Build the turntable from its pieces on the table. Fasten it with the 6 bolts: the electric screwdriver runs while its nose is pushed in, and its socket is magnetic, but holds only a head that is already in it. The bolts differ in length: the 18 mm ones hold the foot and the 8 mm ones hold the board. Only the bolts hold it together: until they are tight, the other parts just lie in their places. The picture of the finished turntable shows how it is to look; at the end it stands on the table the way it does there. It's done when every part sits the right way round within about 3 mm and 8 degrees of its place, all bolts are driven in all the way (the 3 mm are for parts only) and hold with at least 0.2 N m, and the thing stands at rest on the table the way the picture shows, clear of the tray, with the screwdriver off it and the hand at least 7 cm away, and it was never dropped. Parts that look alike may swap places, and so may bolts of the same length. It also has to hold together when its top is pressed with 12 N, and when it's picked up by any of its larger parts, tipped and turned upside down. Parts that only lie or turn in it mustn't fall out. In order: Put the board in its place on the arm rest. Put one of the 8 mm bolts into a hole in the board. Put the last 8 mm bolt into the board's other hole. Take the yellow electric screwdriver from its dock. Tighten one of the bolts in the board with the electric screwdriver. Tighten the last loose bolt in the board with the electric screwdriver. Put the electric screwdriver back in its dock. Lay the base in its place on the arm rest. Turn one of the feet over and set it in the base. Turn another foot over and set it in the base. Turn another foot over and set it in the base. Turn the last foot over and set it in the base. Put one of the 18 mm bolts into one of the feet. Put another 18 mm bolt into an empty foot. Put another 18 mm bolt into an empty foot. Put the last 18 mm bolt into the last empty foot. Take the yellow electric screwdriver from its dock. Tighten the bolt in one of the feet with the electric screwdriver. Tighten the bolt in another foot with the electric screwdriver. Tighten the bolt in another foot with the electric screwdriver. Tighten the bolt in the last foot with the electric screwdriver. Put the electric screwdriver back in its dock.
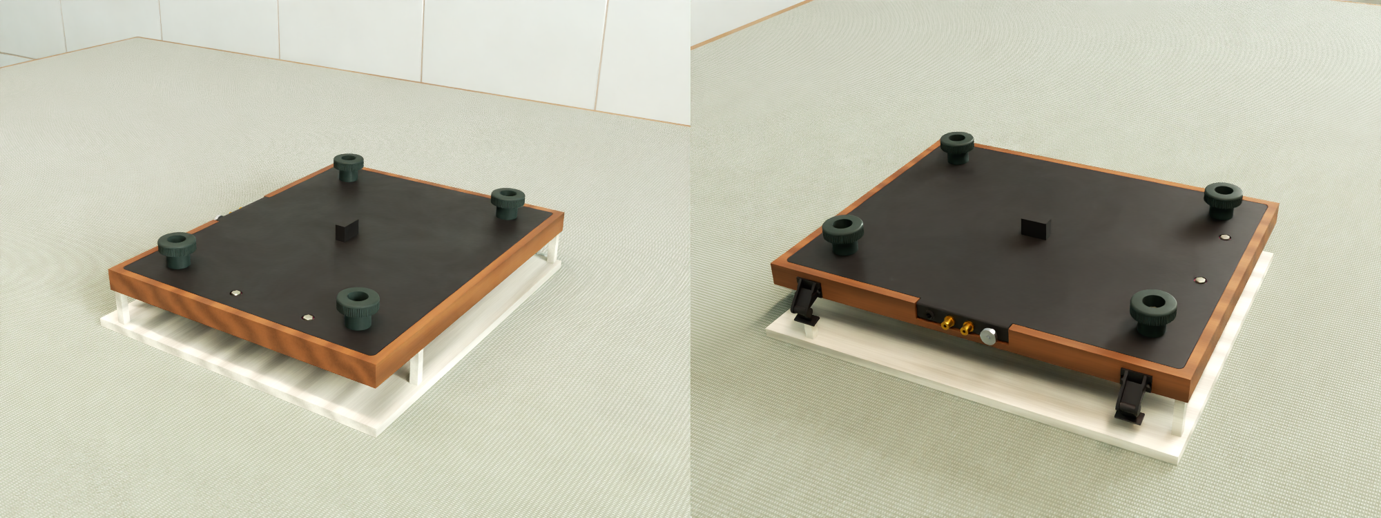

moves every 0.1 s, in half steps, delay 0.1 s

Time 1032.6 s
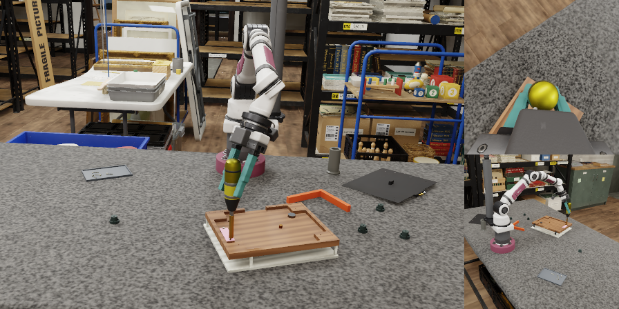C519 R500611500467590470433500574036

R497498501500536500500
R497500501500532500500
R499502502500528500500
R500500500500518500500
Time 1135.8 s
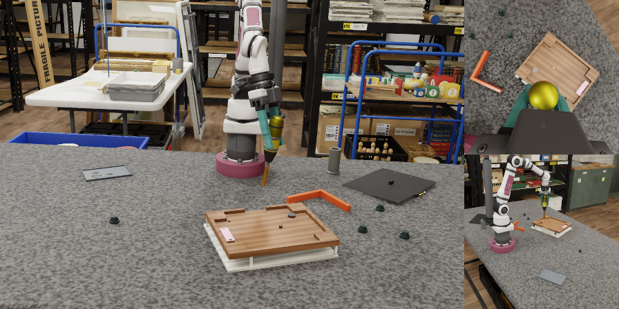C519 R534597545524594477438497422036

R541490573504462500500
R543488574504460500500
R543490572504460500500
R544492570504462500500
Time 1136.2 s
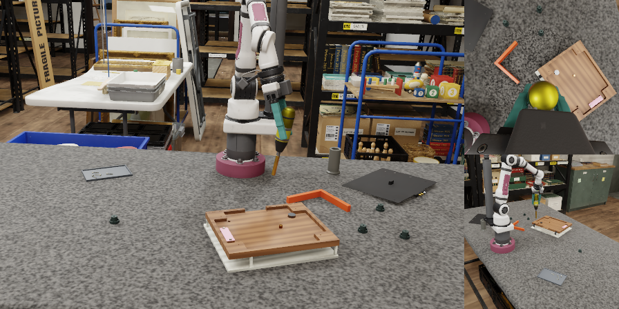C519 R543595561528595486463498407036

R544492570504462500500
R544492570504462500500
R544494570503462499500
R543496572503462497500
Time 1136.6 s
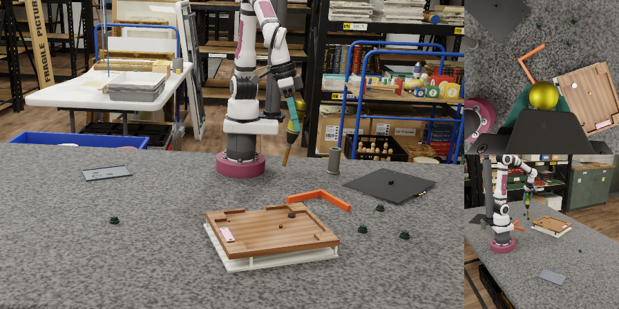C519 R553593577529596497490500401036

R541496571505462498500
R539494566505464498500
R534494556503468497500
R532496551503472497500
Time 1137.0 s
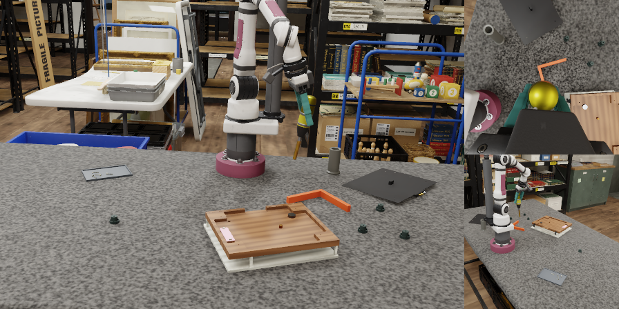C519 R562593593529595507518502402036

R536498557503468497500
R539498566503464497500
R542498569503464497500
R544498570504462495500
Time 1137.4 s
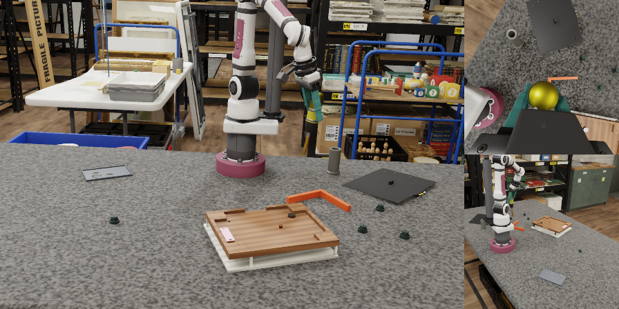C519 R569593606528595515540503409036

R544500570506462496500
R542500569506462496500
R541500571505462493500
R543500574505462493500
